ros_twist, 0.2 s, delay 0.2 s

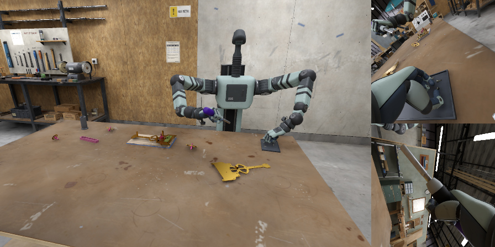R 642 -168 198, 80 43 -42, 2 68 73, 0, tips 29 54 86, 17 31 57, 5 30 57, -7 28 52. L 440 157 5, -24 -11 -96, -23 97 -6, 5, tips 14 -26 90, 15 -52 91, 6 -36 62, -9 -34 55. Base. Camera 1568 -277 526, -94 -6 -34, -6 100 0

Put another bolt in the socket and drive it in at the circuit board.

right_twist: {linear: {x: 0.000, y: 0.000, z: 0.000}, angular: {x: 0.00, y: 0.00, z: 0.00}}
right_gripper: {position: 0.000}
right_thumb: {thumb_x: 0.000, thumb_y: 0.000, thumb_z: 0.000}
right_index: {index_x: 0.000, index_y: 0.000, index_z: 0.000}
right_middle: {middle_x: 0.000, middle_y: 0.000, middle_z: 0.000}
right_ring: {ring_x: 0.000, ring_y: 0.000, ring_z: 0.000}
left_twist: {linear: {x: 0.002, y: 0.002, z: -0.012}, angular: {x: 0.00, y: 0.00, z: 0.00}}
left_gripper: {position: 0.005}
left_thumb: {thumb_x: 0.000, thumb_y: 0.000, thumb_z: 0.000}
left_index: {index_x: 0.000, index_y: 0.000, index_z: 0.000}
left_middle: {middle_x: 0.000, middle_y: 0.000, middle_z: 0.000}
left_ring: {ring_x: 0.000, ring_y: 0.000, ring_z: 0.000}
cmd_vel: {linear: {x: 0.000, y: 0.000}, angular: {z: 0.00}}
